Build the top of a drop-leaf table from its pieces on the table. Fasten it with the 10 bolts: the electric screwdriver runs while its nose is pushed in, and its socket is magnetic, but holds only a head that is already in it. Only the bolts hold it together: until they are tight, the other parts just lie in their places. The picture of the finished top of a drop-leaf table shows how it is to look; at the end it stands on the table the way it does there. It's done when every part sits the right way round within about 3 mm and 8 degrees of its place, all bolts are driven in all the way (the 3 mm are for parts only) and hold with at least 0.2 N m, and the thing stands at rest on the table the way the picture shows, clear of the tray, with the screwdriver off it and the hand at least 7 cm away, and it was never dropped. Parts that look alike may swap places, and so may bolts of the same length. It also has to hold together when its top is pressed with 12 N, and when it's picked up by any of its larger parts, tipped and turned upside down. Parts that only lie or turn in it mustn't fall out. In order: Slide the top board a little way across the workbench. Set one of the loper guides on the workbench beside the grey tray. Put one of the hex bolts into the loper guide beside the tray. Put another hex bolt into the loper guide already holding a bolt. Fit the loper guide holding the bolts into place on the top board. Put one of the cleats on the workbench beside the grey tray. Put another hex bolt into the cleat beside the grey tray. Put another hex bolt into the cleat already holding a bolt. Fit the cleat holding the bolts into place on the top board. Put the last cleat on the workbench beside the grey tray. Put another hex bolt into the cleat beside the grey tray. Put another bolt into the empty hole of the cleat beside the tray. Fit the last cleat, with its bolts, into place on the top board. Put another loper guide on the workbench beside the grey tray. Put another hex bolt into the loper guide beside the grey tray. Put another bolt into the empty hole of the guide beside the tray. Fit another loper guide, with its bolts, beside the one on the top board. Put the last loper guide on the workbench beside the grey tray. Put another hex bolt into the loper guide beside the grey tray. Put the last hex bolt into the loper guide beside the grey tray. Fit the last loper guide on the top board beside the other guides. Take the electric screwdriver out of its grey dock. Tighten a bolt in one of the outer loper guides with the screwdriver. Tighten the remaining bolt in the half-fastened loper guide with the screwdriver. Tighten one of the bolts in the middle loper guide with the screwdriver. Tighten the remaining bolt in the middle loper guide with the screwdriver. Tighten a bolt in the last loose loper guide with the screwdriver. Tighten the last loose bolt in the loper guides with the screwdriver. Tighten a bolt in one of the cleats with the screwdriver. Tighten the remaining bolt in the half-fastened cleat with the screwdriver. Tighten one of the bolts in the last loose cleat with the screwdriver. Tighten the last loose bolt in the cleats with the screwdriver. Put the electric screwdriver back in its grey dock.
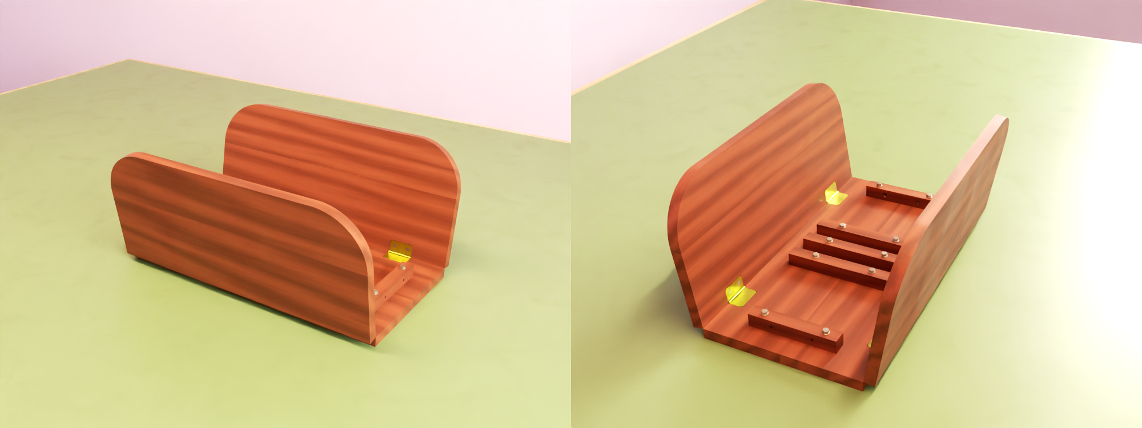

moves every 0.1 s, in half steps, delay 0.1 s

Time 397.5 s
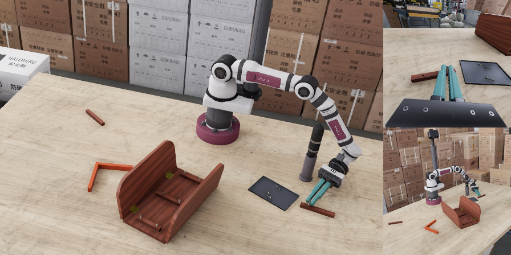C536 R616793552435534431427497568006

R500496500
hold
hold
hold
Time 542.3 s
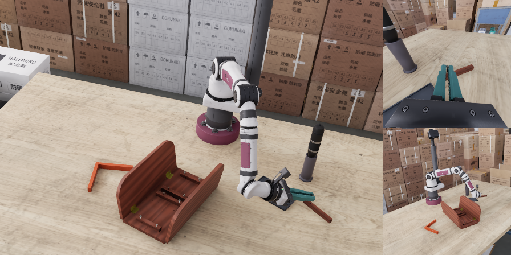C536 R620789554591534524521515403006

R500508500
R500506500
R499506498
R499506498
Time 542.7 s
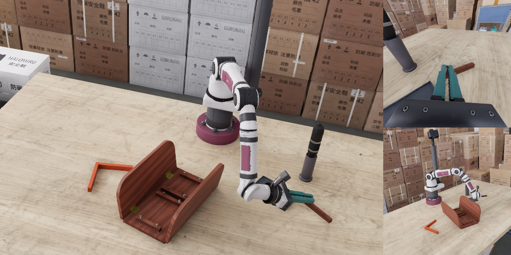C536 R620791554591534525521516403006

hold
hold
R502500499
hold
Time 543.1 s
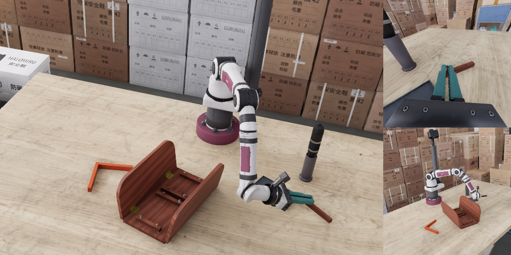C536 R620792554591534525520516403006

R503500501
hold
R501500502
R498502501
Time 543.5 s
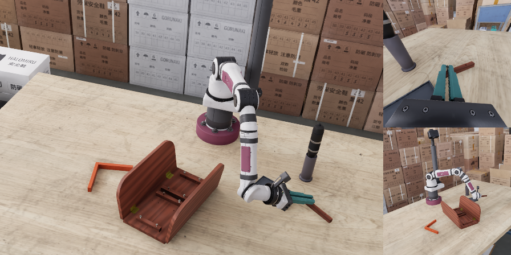C536 R620792554591534525520516403006

R496502502
R496502502
R498502501
R499502498
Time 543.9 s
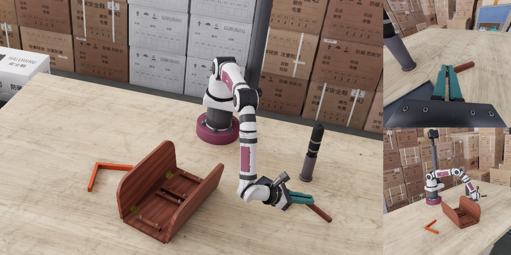C536 R620792554591533525520516403006

R500504500
R500504500
R502504499
R502506499
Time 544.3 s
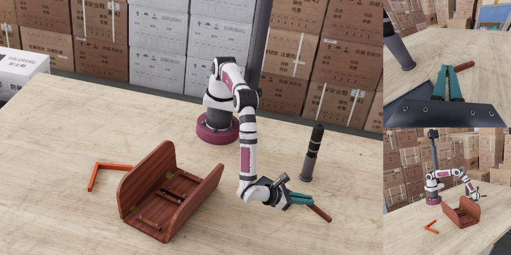C536 R620793554591534525521516403006

hold
hold
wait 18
R500500500500500500515
R500500500500500500507
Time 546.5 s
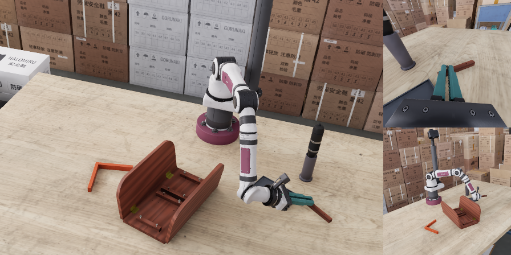C536 R620793554591534525520516403006

hold
hold
R500498500
R500492500
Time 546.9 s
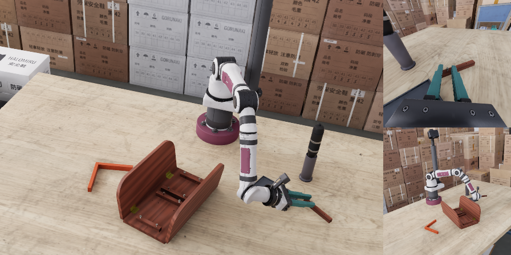C536 R620793554591534525520516403021

R498486501
R498478501502500504500
R491474505507502512500
R478478510512504527500
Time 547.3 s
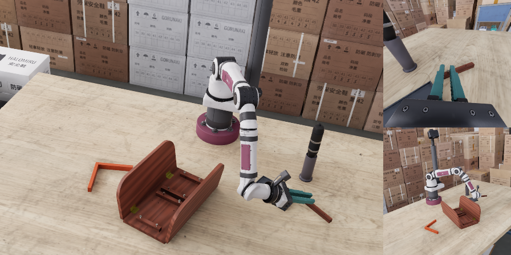C536 R619790554590535525520517403013

R466486514518508542500
R460492515520510550500
R458496516521514552500
R458500516519516553500
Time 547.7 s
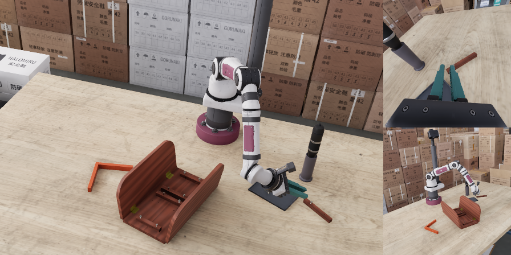C536 R612787557578557525506533406013

R461502516517516552500
R461502516516516551500
R460502515513518550500
R460504515511520551500
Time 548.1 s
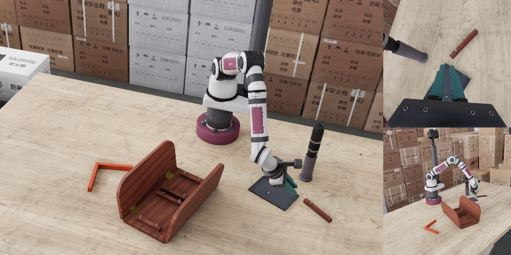C536 R605788560560577524484541410013

R463504515509522550500
R463504515509522550500
R462504514506522549500
R460506515504524550500
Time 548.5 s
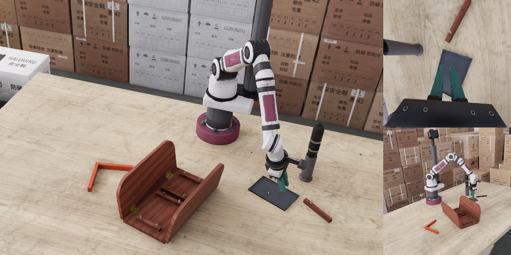C536 R595788563530593523454535419013

R463506515501524549500
R463506515499524548500
R464504513497522545500
R470504512496520539500
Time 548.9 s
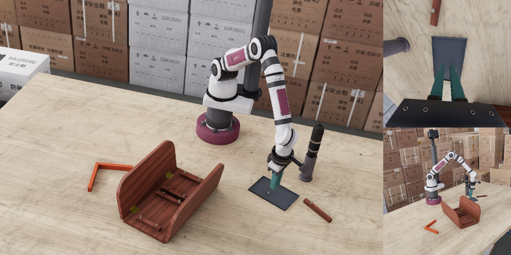C536 R588789566505598520434519427013

R477504508497514529500
R485502506499508519500
R492502502499506512500
R496502502
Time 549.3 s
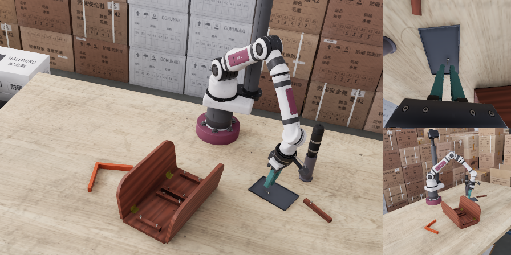C536 R583789568486597519424502435013

hold
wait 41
R500502500
R502512499
R503522496
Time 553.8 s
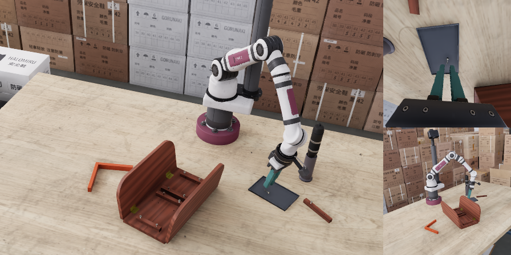C536 R583790568485597519423500436013

R504528495
R503528496
R502522499
R500514500
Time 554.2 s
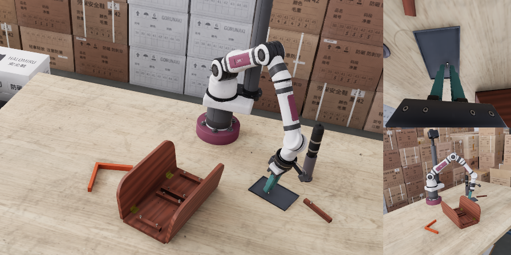C536 R583795568485597519423500436013

R500510500
R499510498
R500506500500498500500
R502504499500498500487
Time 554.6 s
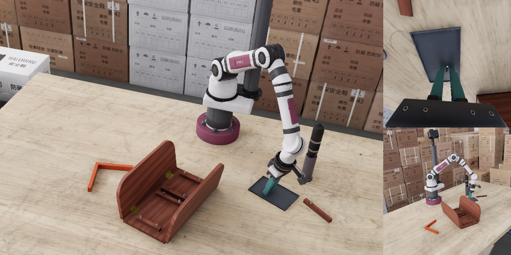C536 R583797568485597519423500436013

hold
hold
hold
hold
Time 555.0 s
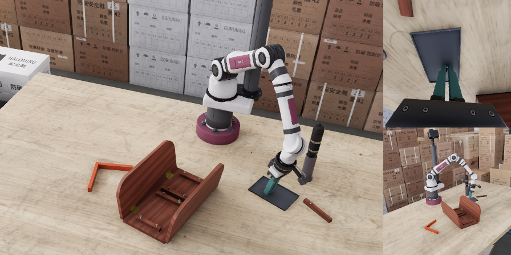C536 R584797567484597519424500436006

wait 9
R498502501
R498498501
R500492500499500498500
R509482495501496493500
R518474491501490486500
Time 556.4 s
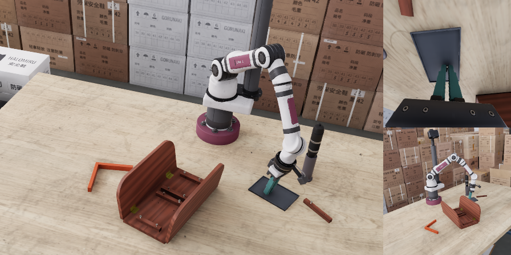C536 R583797568485597518424500435006

R528472485503482471500
R536476478502476461500
R541478476501474456500
R543482475500474454500
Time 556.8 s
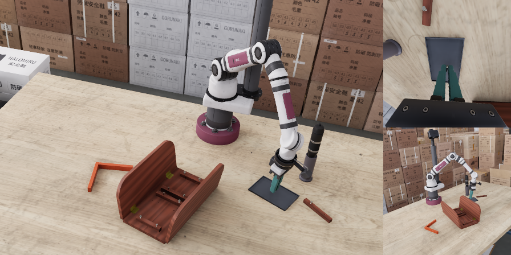C536 R589792564500598519433514427006

R543484475498474454500
R543486475495476453500
R543486475492476452500
R544488476491476453500
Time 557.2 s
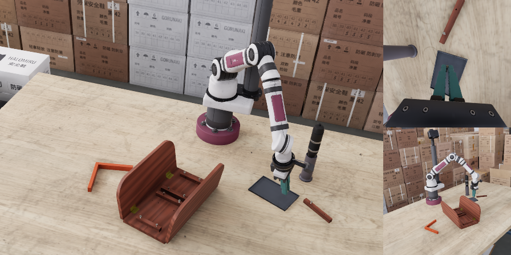C536 R598788559528594520455531416006

R546490475489476454500
R545490474486478453500
R545490474483478452500
R545490474482480450500
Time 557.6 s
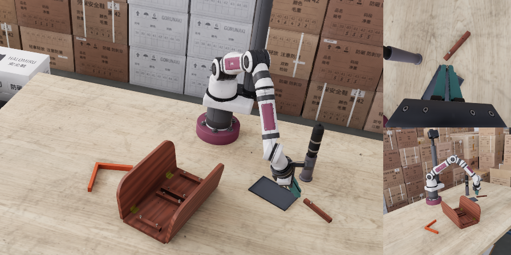C536 R608786554553582521482535408006

R548492474480480450500
R549494474480482450500
R548496472477484449500
R547498473475486450500
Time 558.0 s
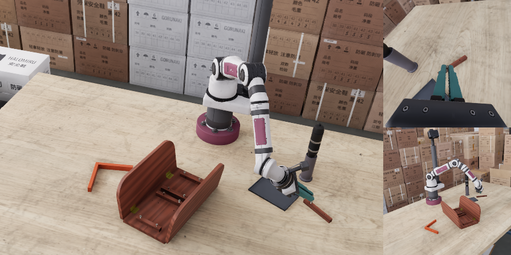C536 R618784548575563521507525403006

R543504475474490452500
R539510479477494458500
R526516486485496472500
R512518493492498486500
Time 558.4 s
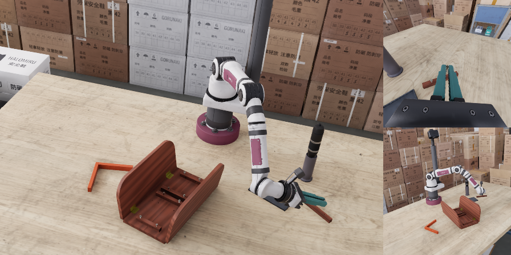C536 R627785543590539520520503402006

R504516498
R502510499
hold
hold
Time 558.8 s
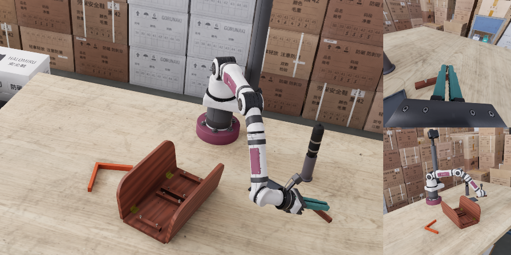C536 R629788542592533520521499402006

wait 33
R500502500
R499506498
R501510497
R501512497
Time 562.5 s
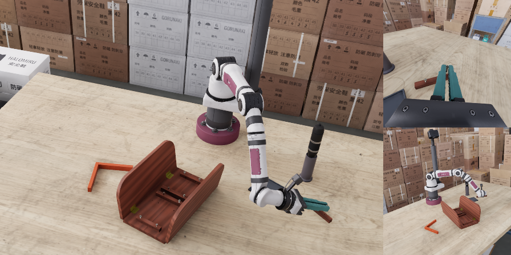C536 R629788542592534520521499402006

R501512497
R501510497500502500500
R499508498
R499506498
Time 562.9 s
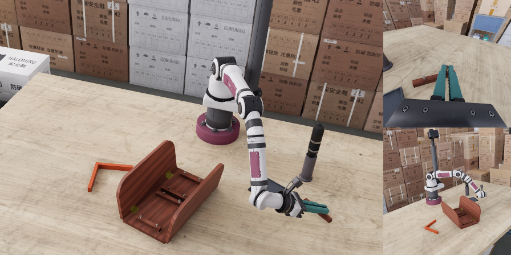C536 R629791541592533519521499402006

R497504499
R499502498
hold
R502502499
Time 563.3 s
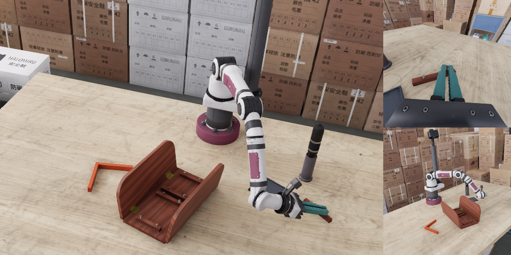C536 R629791541592533519520499402006

hold
R503500501
R501500502
hold
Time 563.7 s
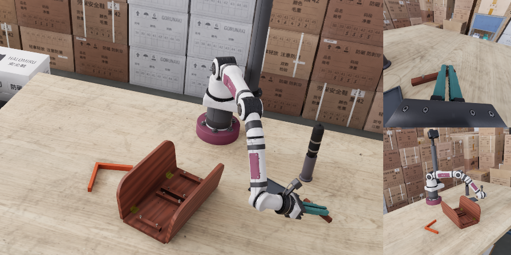C536 R629792541592533519520499402006

R499500503
R498500501
hold
hold
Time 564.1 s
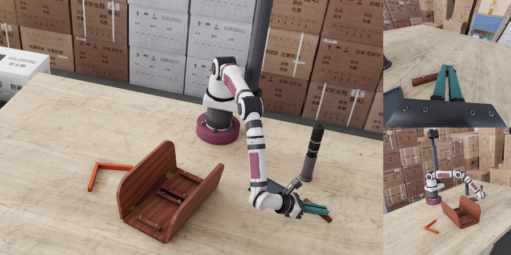C536 R629792542592533519520499402006

R499502498
hold
R500504500
R503504501
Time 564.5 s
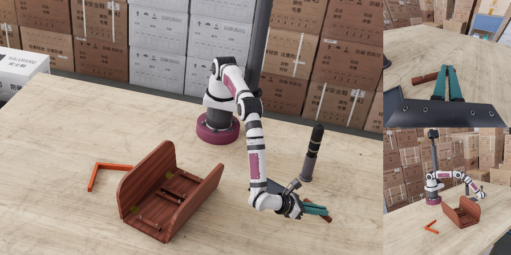C536 R629792541592533519521499402006

R503506501
R500504500
hold
hold
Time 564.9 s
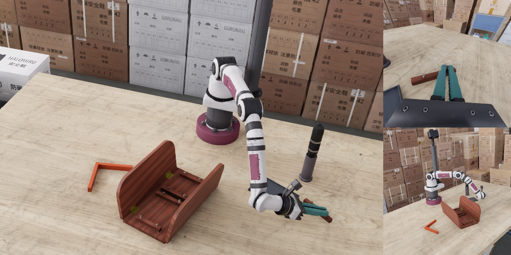C536 R629793541592533519521499402006

hold
hold
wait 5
R500500500500500500514
R500500500500500500507
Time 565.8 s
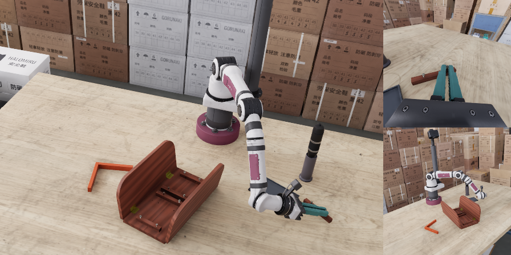C536 R629793541592533519520499402006

hold
hold
hold
R500496500
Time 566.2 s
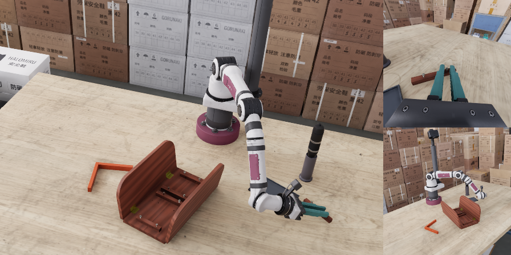C536 R629793541592533519520499402013

R500492500
R500484500498498501500
R500476500496496502500
R499474503488484507500
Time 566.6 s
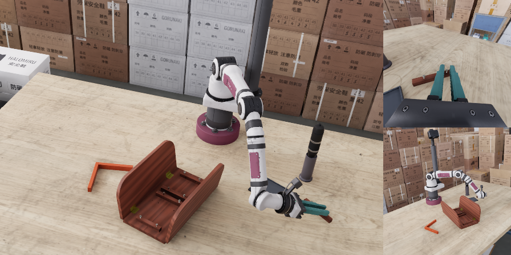C536 R629791541592534519521498402013

R497480506477468512500
R495488507468456517500
R494496506465452519513
R494498506465452519500
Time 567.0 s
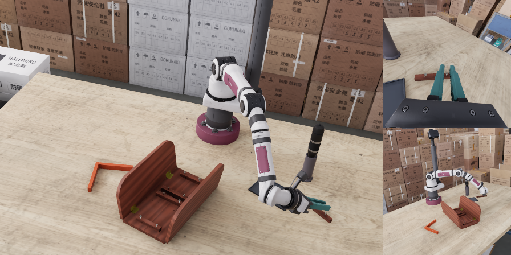C536 R628787543582547533544485412013

R495500507466454516500
R496502509466452516500
R495502507465450514500
R495504507465450514500
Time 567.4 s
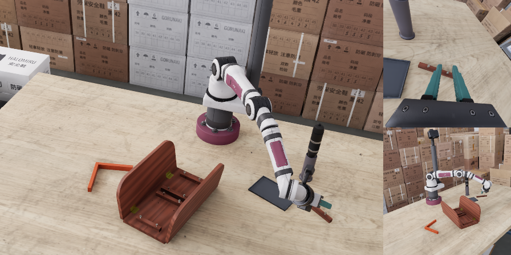C536 R627787544562566543573472438026

R495504507466450514500
R495504507466450514500
R495504507465450514500
R496506509465448514500
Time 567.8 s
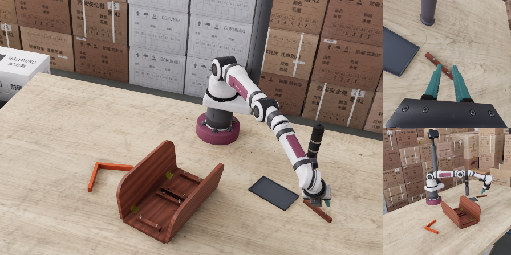C536 R626788545542580544590469470026

R493506508467448515500
R493504508467448515500
R495504507467448515500
R496504509469450514500
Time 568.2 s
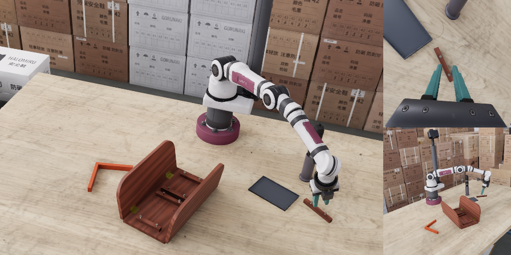C536 R625789547516594532596478518026

R495504507469450514500
R494504506473456512500
R496504505479464511500
R497504504486474508500
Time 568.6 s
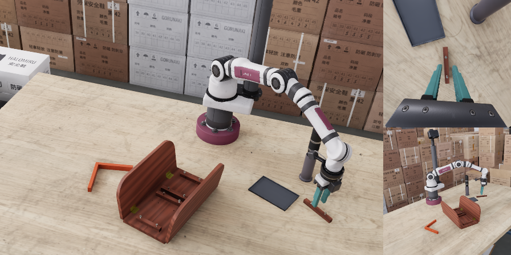C536 R624790549500599514585493551026

R499502503491484505500
R498500501495492503500
hold
hold
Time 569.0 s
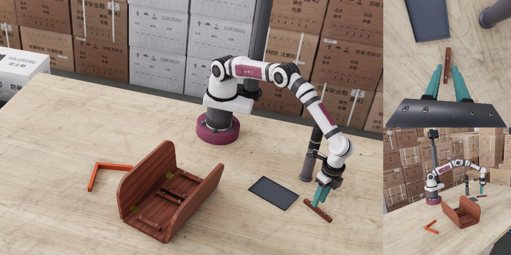C536 R624790549495600508579499561026

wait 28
R500502500
R503512496
R505522493
R505528493
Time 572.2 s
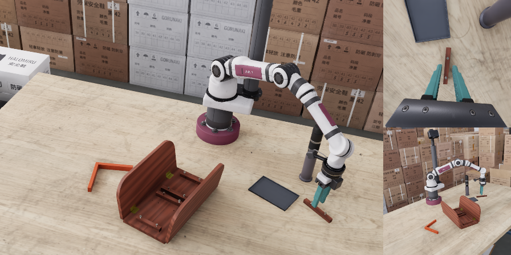C536 R624791549495600508580499561026

R503528496
R501522497
R502516499
hold
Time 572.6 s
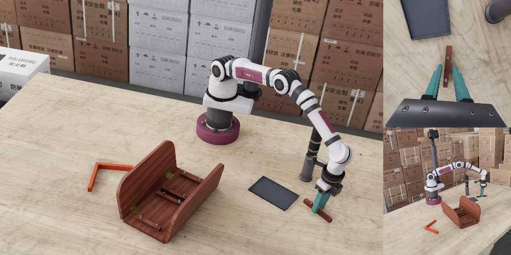C536 R625797548495600508580499561026

hold
hold
hold
R500500500500500500474
hold
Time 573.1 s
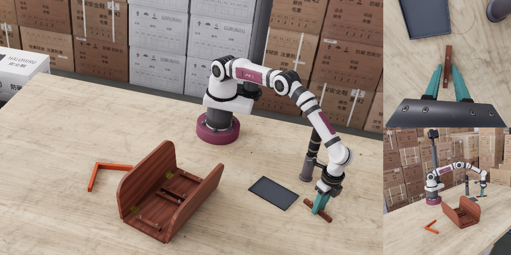C536 R625798548495600508580499561026

hold
hold
hold
hold
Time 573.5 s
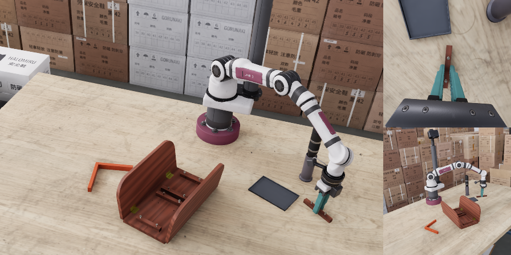C536 R625798548495600508580499561012

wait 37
R500496500
R498490501
R498480501
R496470500
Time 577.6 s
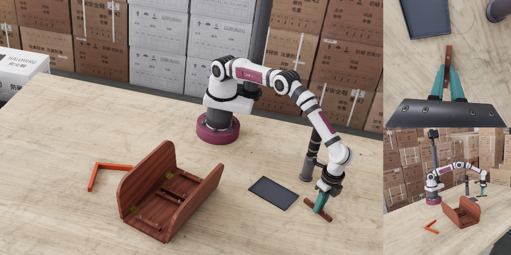C536 R625797548495600508580499561012

R481460499501498502500
R461452498501496502500
R433448497500494500500
R412446497500492500500
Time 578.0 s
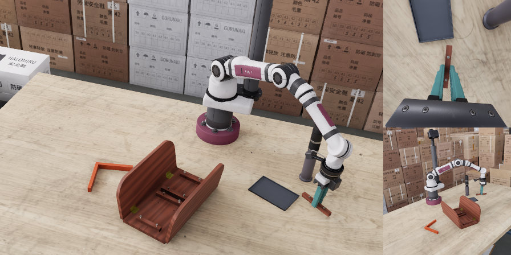C536 R622791548495600507579499561012

R403446497501492502500
R401446497502492504500
R399448498502492504500
R398450500502492504500
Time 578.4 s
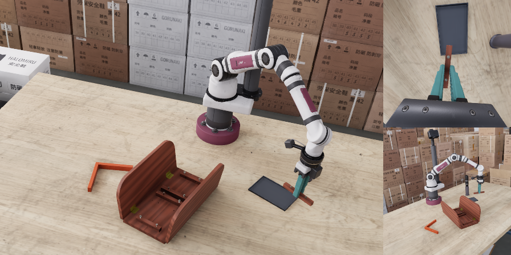C536 R602778547496600506575499566012

R398452500502492504500
R400452499501490502500
R399454498501490502500
R396456497501492502500
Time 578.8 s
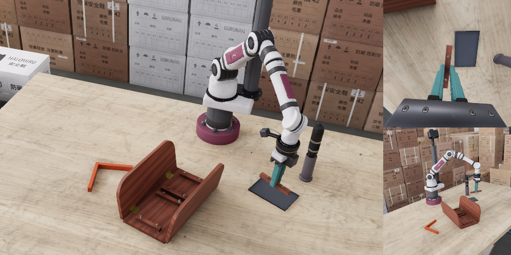C536 R582768547495600506571499571012

R396456497502492504500
R396456497502492504500
R393458496501492502500
R393460496501492502500
